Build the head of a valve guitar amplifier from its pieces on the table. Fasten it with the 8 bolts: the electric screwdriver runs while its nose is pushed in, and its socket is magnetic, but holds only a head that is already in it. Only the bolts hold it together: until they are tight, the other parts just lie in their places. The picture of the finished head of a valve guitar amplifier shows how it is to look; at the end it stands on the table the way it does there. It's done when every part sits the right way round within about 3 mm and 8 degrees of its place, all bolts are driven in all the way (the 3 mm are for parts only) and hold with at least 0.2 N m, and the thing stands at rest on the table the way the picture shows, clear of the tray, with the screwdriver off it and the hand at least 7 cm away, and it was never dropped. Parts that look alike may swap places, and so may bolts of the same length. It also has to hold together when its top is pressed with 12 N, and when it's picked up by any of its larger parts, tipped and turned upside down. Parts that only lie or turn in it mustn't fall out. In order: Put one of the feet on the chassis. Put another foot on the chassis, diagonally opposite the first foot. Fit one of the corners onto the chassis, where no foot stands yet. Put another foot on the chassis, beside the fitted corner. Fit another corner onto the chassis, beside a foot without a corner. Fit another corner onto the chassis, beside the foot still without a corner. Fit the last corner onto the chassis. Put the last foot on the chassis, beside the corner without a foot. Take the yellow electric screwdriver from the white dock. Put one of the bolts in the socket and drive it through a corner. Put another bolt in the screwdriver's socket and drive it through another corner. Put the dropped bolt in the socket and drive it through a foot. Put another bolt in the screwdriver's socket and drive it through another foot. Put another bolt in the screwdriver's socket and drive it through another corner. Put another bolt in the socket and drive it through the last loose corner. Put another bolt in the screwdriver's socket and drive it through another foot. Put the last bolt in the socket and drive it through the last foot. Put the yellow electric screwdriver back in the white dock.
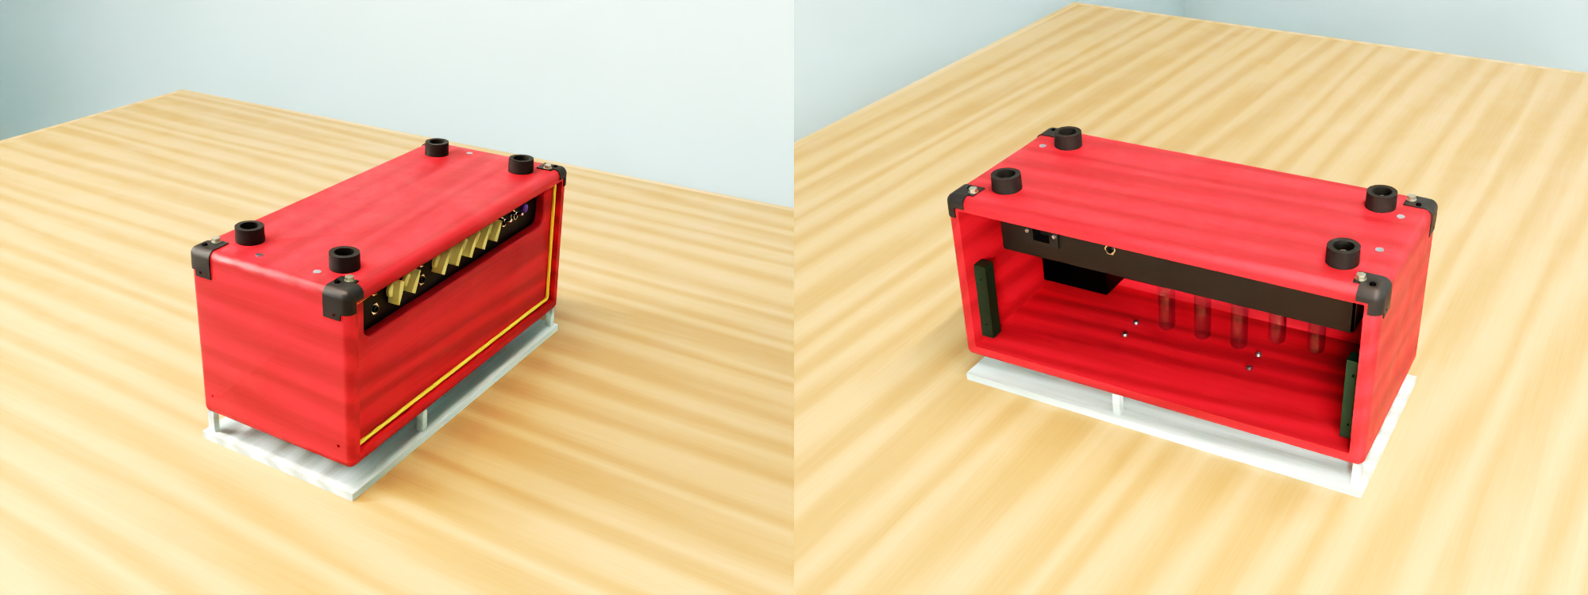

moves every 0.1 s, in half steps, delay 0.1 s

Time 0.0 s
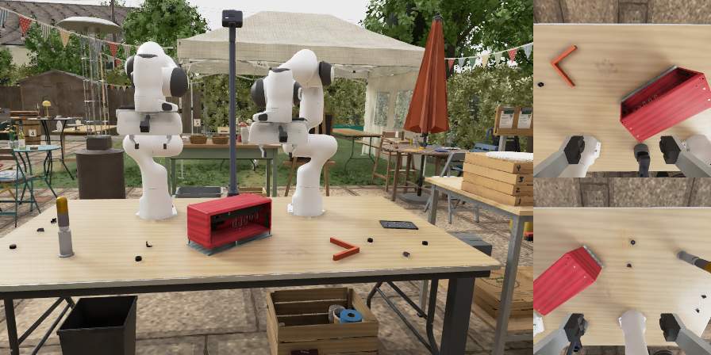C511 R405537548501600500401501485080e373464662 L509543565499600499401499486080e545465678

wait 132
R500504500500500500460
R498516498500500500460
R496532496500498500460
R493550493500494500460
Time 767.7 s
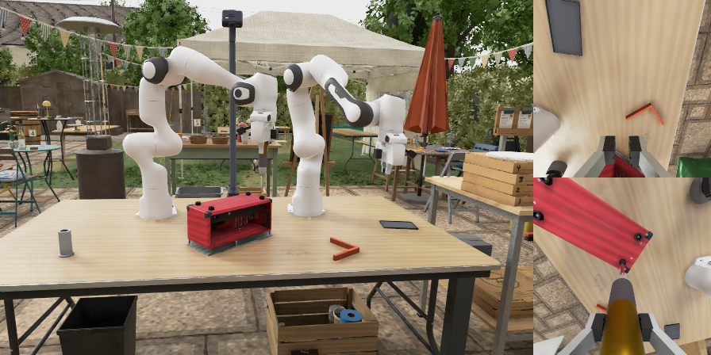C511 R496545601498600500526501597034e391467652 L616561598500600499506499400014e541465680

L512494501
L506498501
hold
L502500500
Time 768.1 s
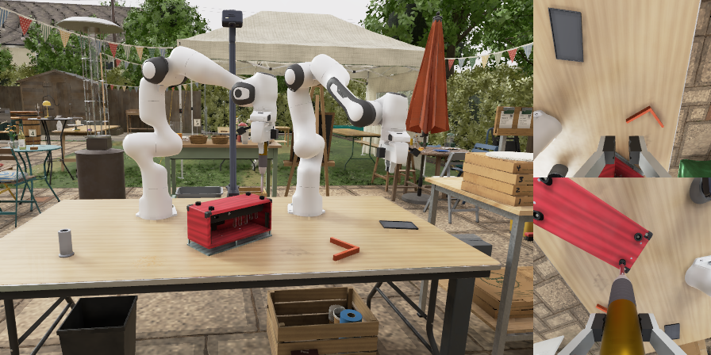C511 R496545601498600500526501597034e391467652 L619560598501600499505499400014e542465680

hold
hold
hold
hold
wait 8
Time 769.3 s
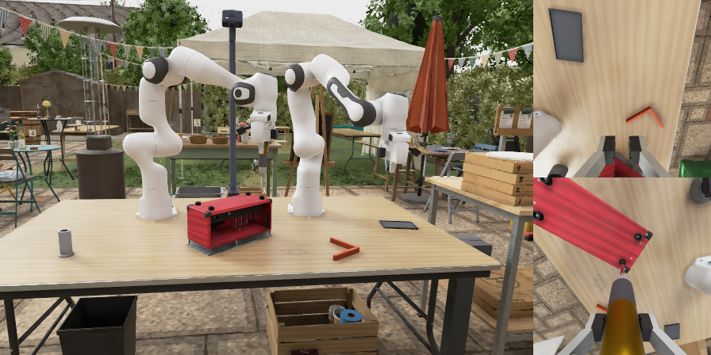C511 R496545601498600500526500597034e391467652 L619560598501600499505499400014e542465680

hold
hold
hold
hold
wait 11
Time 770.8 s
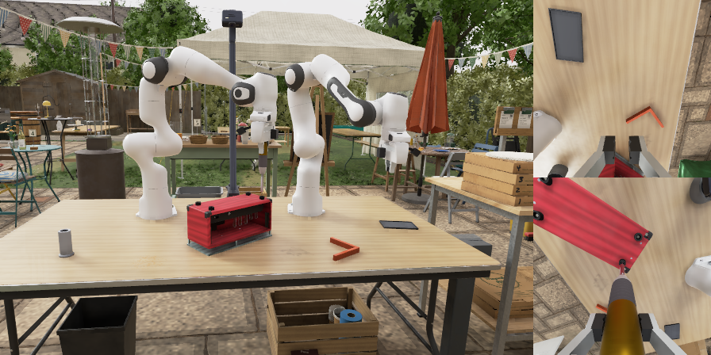C511 R496545601498600500526500597034e391467652 L619560598501600499505499400014e542465680

hold
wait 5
R500500500
R500504500
R500508500
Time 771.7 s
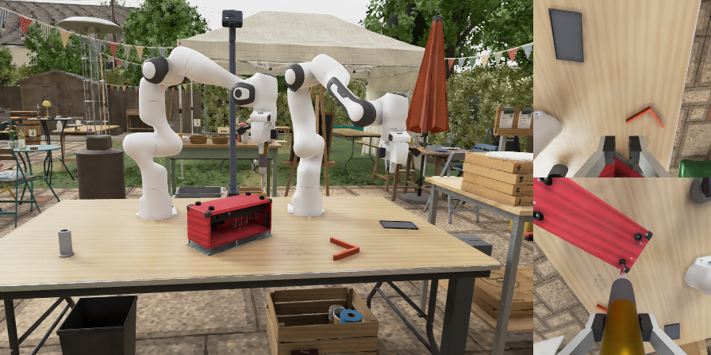C511 R496545601498600500526501597034e391467652 L619560598501600499505499400014e542465680

R500510500
R500508502
R500506502
R500506500
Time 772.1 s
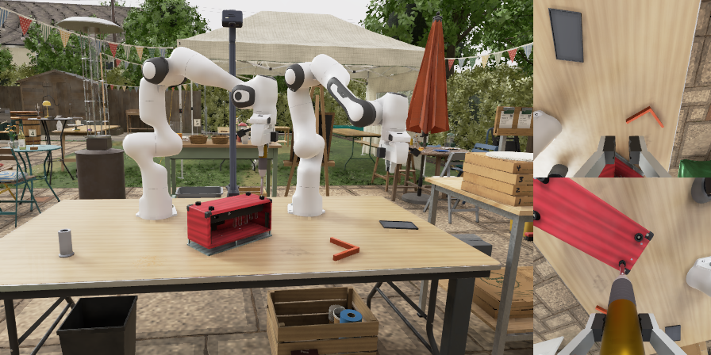C511 R496547601498600500526500597034e391467651 L619560598501600499505499400014e542465680

R498506500
R498504500
R500502500
hold
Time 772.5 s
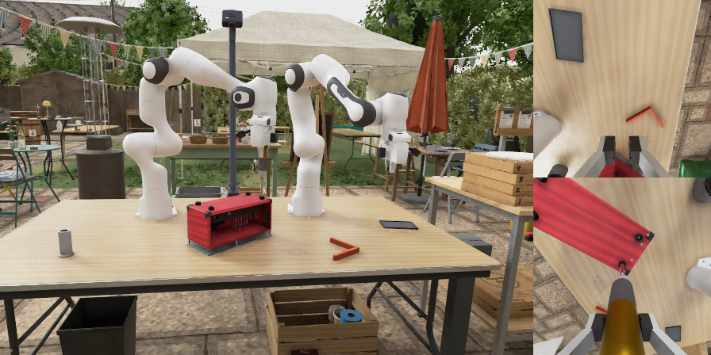C511 R496548601498600500526500597034e392467651 L619560598501600499505499400014e542465680

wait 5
R500500500
R500498500
R500494500
hold
R500498500
R500504500
